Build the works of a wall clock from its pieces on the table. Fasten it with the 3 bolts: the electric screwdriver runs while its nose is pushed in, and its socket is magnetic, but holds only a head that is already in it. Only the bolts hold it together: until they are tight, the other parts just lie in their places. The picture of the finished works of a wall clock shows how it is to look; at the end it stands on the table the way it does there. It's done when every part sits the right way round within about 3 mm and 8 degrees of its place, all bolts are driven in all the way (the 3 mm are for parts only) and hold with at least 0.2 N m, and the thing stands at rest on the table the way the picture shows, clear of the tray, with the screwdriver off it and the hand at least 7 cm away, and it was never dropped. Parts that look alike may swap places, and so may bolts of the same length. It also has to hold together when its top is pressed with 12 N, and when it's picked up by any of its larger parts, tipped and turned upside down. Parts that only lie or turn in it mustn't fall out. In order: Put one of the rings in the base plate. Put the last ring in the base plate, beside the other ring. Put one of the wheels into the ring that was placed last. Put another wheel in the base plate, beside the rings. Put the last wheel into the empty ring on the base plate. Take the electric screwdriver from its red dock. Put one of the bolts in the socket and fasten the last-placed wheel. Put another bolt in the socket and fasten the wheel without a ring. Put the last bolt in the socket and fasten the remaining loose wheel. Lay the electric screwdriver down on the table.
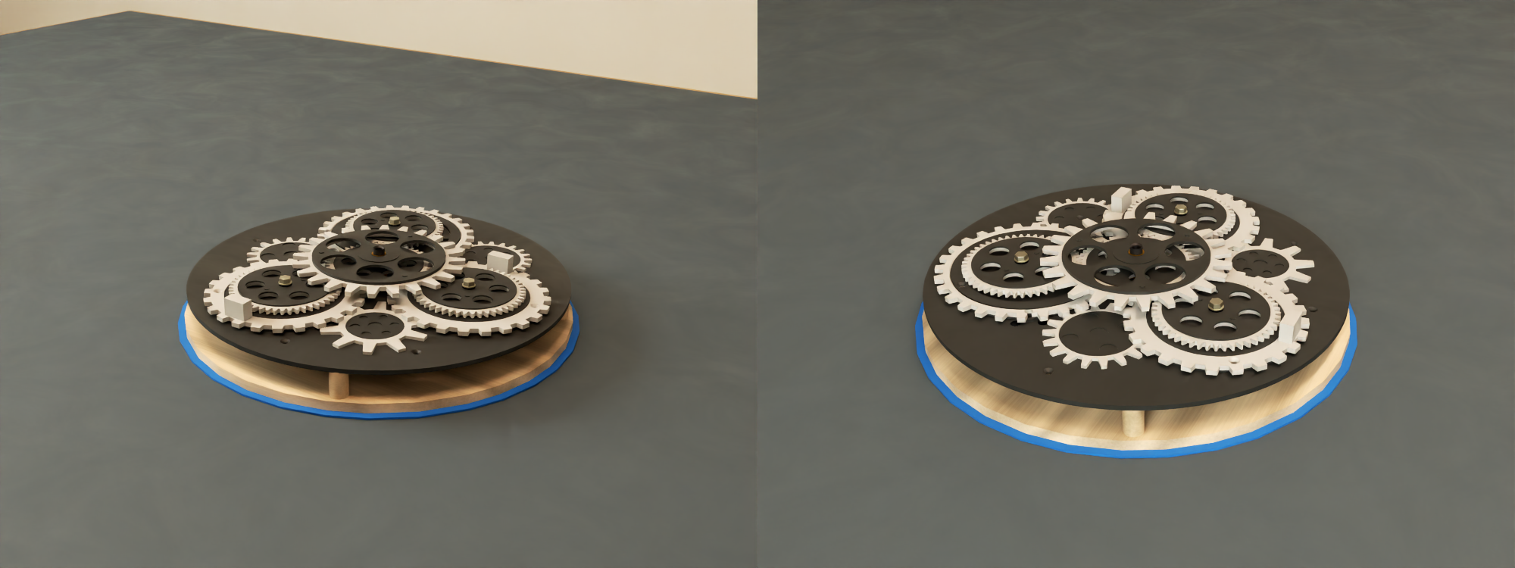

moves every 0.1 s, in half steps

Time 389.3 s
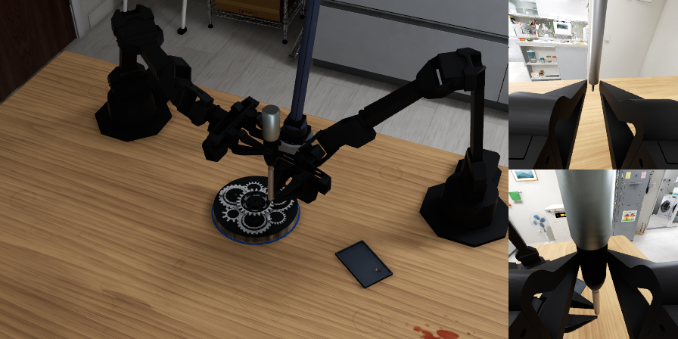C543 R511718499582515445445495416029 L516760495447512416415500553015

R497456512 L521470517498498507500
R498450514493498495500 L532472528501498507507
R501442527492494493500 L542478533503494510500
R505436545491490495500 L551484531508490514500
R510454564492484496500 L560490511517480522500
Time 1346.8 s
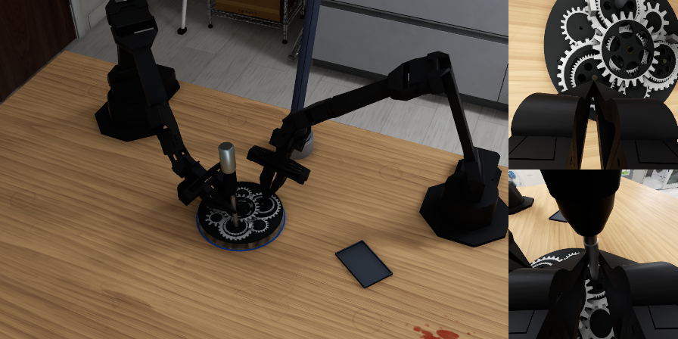C543 R489788522568542440436494423011 L511802542474594478410485540000

R510476487493456495500
R511474488492444496500
R511474491490436497500
R511474494490432497500
R507474497490430497500
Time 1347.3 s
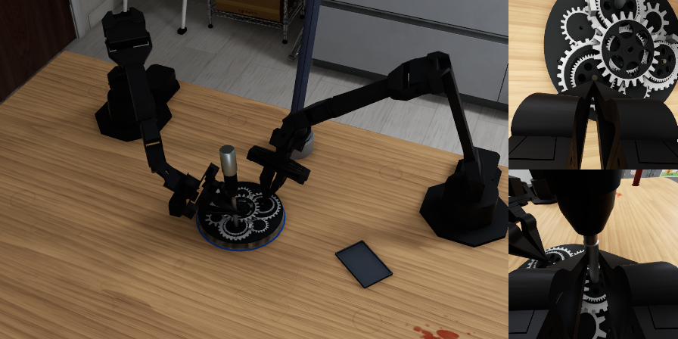C543 R491787521585540466466493406011 L511802542474594478410485540000

R503474498490430497500
R502474499490430497500
R500472500492430496500
R500474500492430496500
R498472501492430496500
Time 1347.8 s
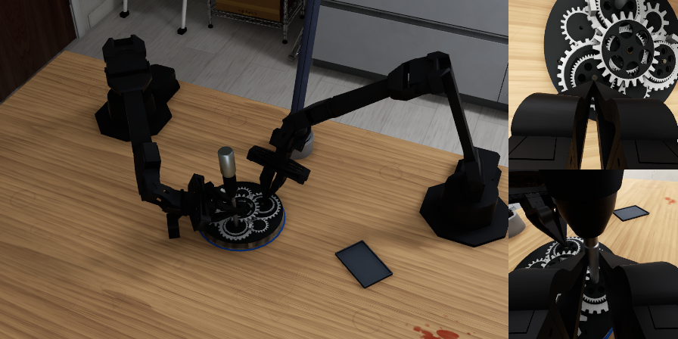C543 R493786523592539508513490401011 L511802542474594478410485540000

R498472501492432496500
R496472501492434496500
R496474501492440496500
R493474501492450496500
R493474498490468497500
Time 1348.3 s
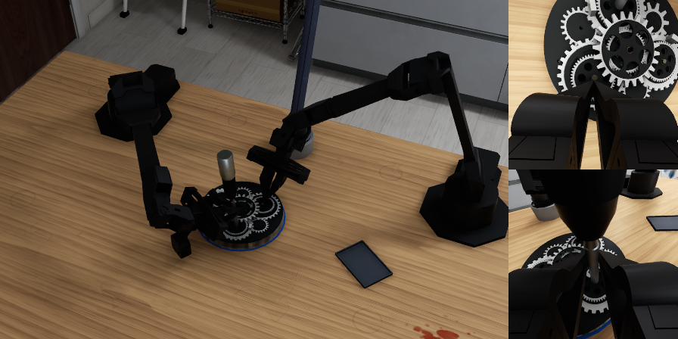C543 R493786525579539548556488418011 L511802542474594478410485540000

R493474495493482498500
hold
R494474492
hold
hold
